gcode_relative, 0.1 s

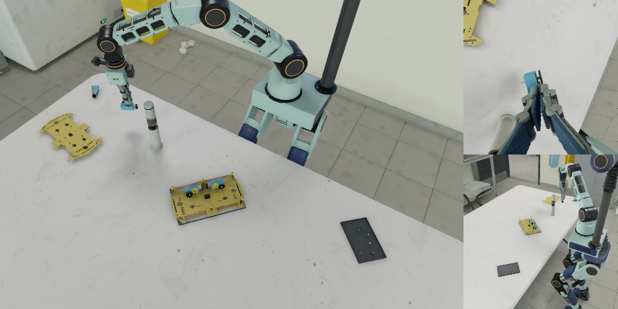R 403 -482 900, -10 -5 -99, -85 -51 11, 2. Base. Camera 1087 371 1830, -55 -31 -77, -52 85 3

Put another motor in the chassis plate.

G91 G1 X4.1 Y12.4 Z17.5 A0.6 B-0.9 C0.5 S0.3
